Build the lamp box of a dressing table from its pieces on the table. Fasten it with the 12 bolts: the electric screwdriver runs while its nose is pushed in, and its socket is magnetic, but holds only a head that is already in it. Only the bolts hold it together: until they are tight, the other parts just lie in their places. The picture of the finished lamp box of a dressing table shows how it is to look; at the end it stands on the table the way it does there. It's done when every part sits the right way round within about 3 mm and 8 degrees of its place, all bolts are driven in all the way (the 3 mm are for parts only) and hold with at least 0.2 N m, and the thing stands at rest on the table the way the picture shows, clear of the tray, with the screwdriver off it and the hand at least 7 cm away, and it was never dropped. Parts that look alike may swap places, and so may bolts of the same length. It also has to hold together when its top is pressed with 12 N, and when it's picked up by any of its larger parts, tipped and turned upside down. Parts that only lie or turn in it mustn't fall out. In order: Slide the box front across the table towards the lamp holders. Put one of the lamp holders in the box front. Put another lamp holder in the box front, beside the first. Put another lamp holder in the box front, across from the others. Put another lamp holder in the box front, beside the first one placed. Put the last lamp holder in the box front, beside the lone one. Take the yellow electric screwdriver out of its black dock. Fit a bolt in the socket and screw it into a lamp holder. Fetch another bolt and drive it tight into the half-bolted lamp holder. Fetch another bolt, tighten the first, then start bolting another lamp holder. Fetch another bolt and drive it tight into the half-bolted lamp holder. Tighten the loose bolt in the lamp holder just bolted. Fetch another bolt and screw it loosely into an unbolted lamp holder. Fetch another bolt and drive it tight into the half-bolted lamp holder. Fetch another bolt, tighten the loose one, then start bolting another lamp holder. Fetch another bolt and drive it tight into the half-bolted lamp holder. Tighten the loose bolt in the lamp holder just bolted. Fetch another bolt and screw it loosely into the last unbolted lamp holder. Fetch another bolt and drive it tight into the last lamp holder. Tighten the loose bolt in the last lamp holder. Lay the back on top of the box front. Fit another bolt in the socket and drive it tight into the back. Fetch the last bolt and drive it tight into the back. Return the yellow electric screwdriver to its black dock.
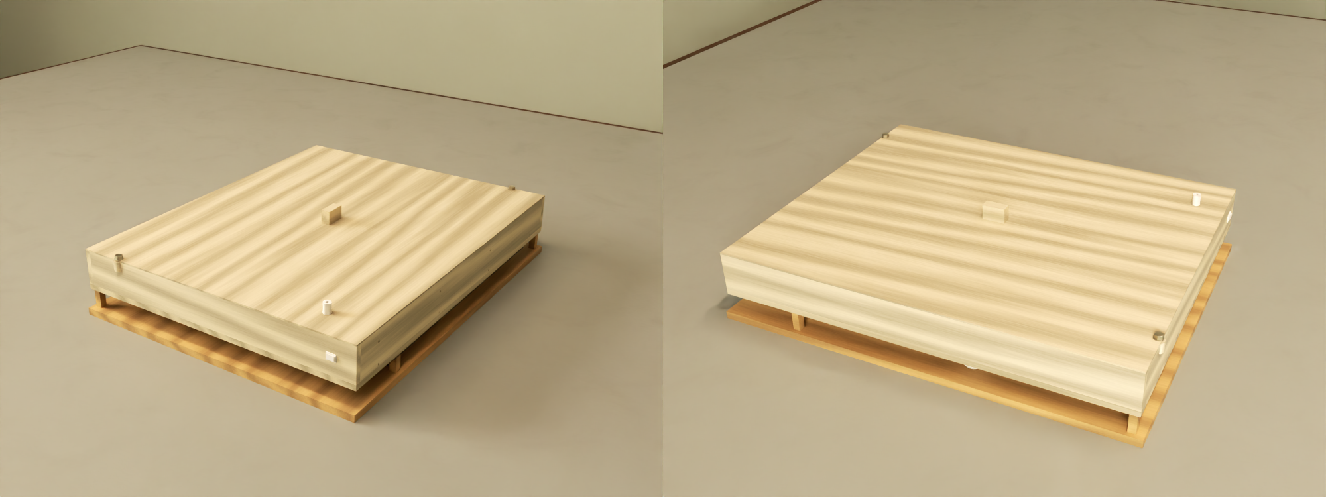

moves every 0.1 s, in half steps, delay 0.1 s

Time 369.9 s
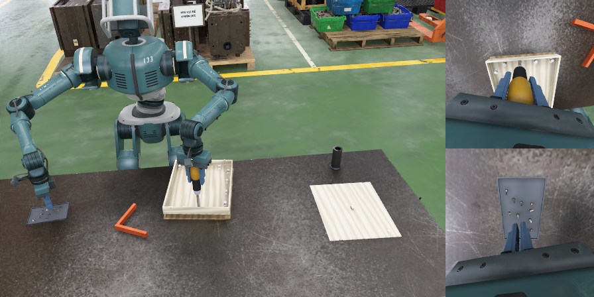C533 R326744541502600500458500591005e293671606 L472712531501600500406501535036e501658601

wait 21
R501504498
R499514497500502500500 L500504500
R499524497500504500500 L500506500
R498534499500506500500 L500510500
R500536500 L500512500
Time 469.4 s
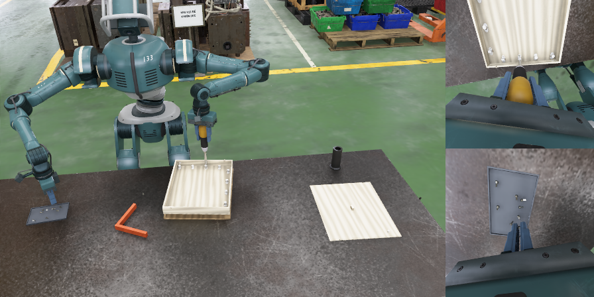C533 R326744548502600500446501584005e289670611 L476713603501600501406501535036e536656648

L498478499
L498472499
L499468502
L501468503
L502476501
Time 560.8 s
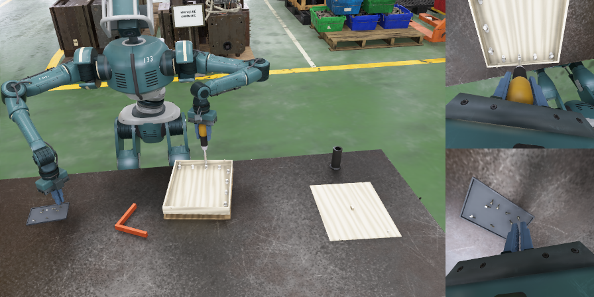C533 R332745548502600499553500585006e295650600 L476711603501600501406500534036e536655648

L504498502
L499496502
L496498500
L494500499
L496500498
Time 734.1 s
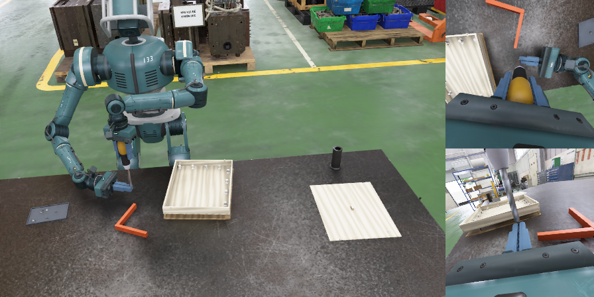C533 R403738558597509479479500402002e310712629 L404700557500600499406500534036e472654590

L500488500
L502490501
hold
L500496500
hold
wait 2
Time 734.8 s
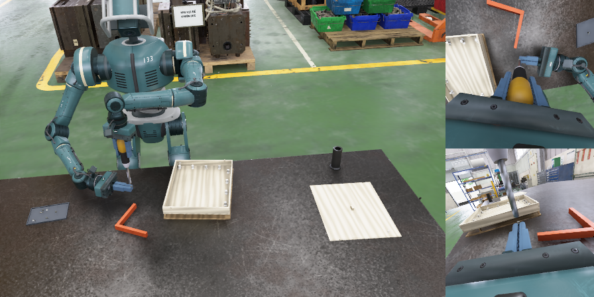C533 R403738558597509479479500402002e310712629 L404698557500600499406500535036e472653590

hold
hold
hold
hold
hold
R500500500499500502500
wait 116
L500496500
hold
R500500500501500498500 L499494502
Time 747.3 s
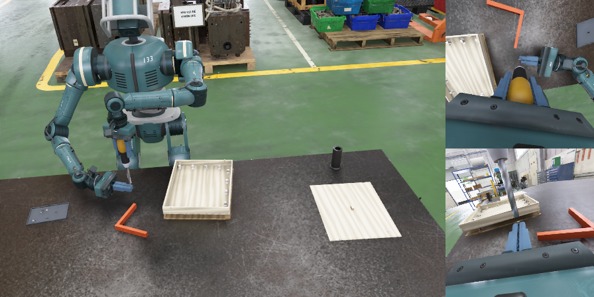C533 R403738558597510479479500402002e310712629 L404698557500600499406500535036e472653590

R500500500498500495500 L499494502
R500498500497500492500
R502498501498500490500 L500496500
R500500500498500490500
R500500500
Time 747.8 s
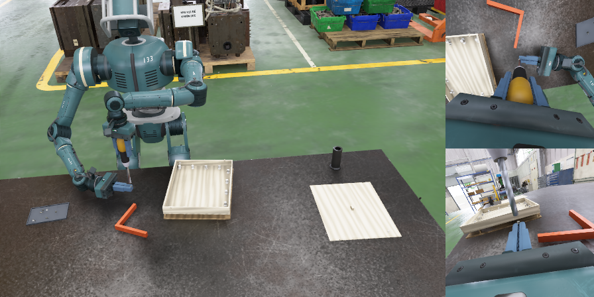C533 R403737558598503479479500402002e312714630 L404697557500600499406500535036e472653590

hold
hold
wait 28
L500500500
L501504498
L501506498
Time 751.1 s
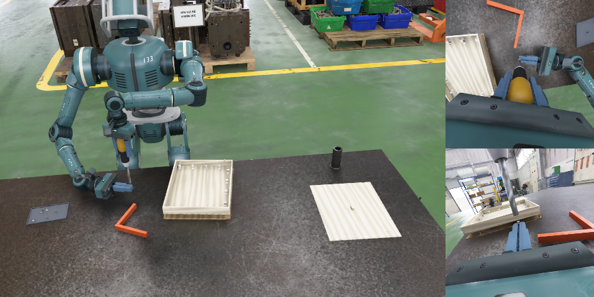C533 R403737558598502479479500402002e313714630 L404697557500600499406500535036e472653590

L500508500
L500508500
L500508500
L500508500
L500508500
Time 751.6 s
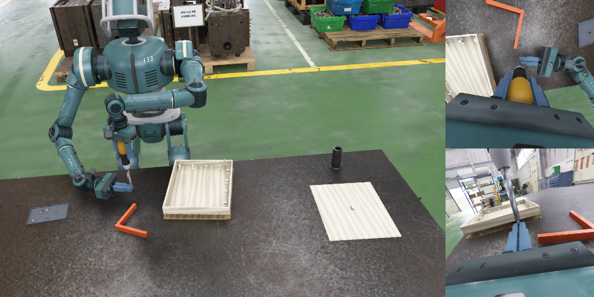C533 R403738558598502479479500402002e313714630 L404700557500600499406500535036e472654590

L500508500
L500508500
L500510500
R502494501
hold
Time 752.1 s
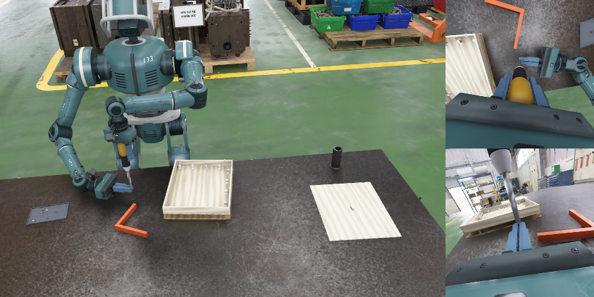C533 R403738558598503478478500402002e313714630 L404702557500600499406500535036e472655590

hold
L500506500
hold
hold
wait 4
Le503492499
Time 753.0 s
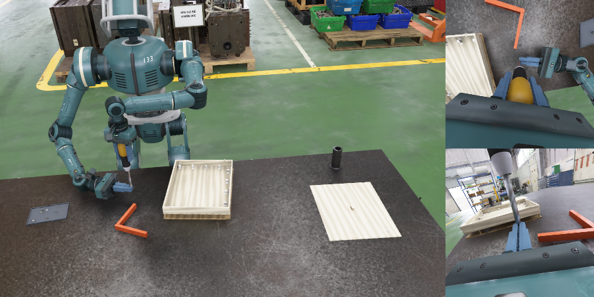C533 R403738558598502479478500402002e313714630 L404702557500600499406500535036e472655590

Re501498498
hold
hold
L501506503
L502500501
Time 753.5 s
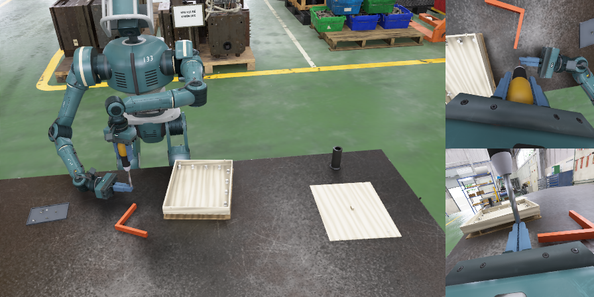C533 R403738558598502478478500402001e313714630 L404702557500600499406500534036e472653590

L502498501
hold
hold
hold
hold
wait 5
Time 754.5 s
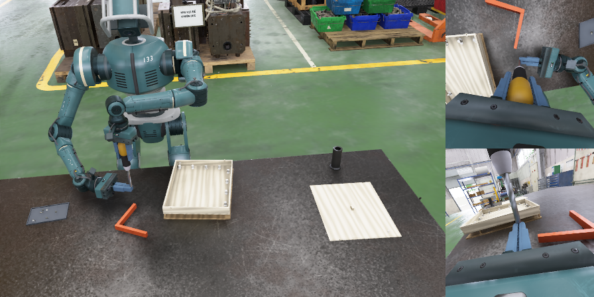C533 R403738558598502479479500402001e313714630 L405701557500600499406500535036e472653590

hold
hold
hold
hold
hold
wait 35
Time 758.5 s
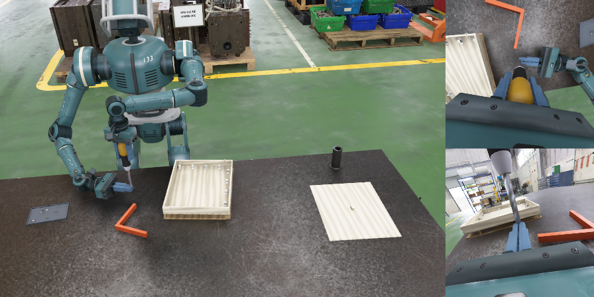C533 R403738558598502479479500402001e313714630 L405701557500600499406500535036e472653590

hold
hold
hold
hold
hold
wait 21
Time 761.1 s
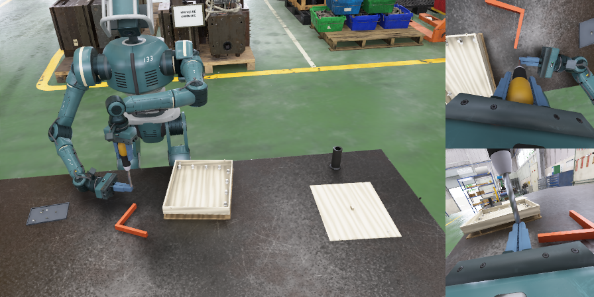C533 R403738558598502479479500402001e313714630 L405701557500600499406500535036e472653590

hold
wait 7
L498500499
hold
hold
L500500500
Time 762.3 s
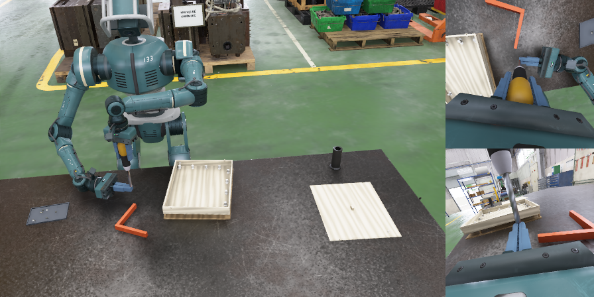C533 R403737558598502479479500402001e313714630 L404701557500600499406500535036e472653590

L500498500
hold
L500498500
L500496500
hold
L500496500
hold
L500496500
L500494500
hold
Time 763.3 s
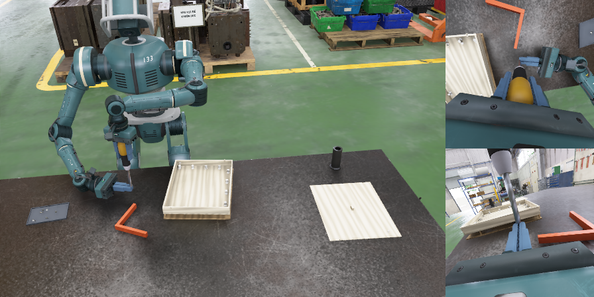C533 R403737558598501479479500402002e313714630 L405701557500600499406500535036e472653590

L499494502
L499494502
L500492500
L500494500
L500498500
L500502500
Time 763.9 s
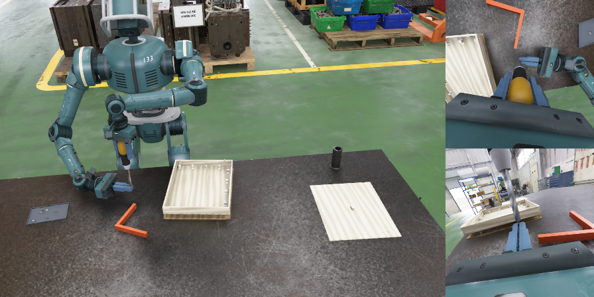C533 R403737558598502479479500402002e313714630 L404700557500600499406500535036e472652590

hold
hold
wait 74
L500502500
L500506500
L500508500
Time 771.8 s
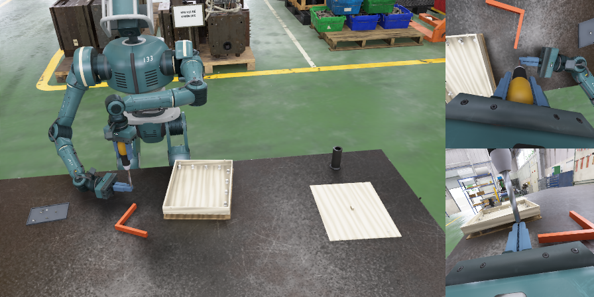C533 R403737558598502479479500402002e313714630 L404701557500600499406500535036e472652590

L500508500
hold
L500506500
hold
hold
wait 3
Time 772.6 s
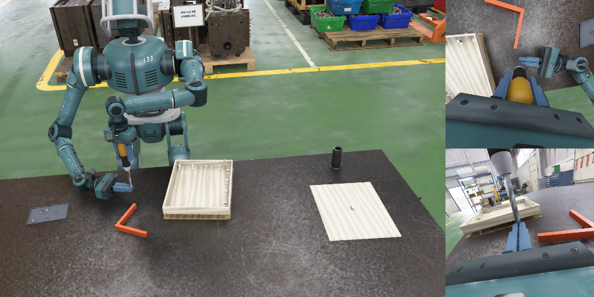C533 R403738558598502479478500402002e313714630 L404702557500600499406500535036e472653590

hold
L502498501
L502494501
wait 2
L499500502
hold
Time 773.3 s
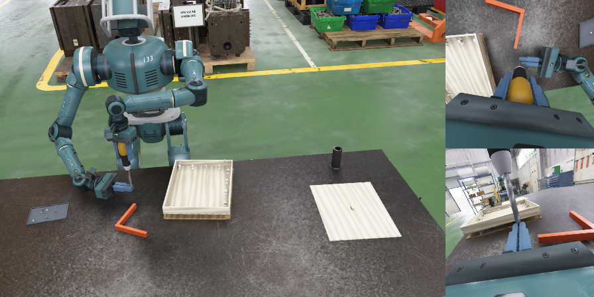C533 R403737558598502479479500402002e313714630 L405701557500600499406500534036e472653590

hold
hold
hold
hold
L500498500
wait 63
L500496500
L500494500
hold
hold
hold
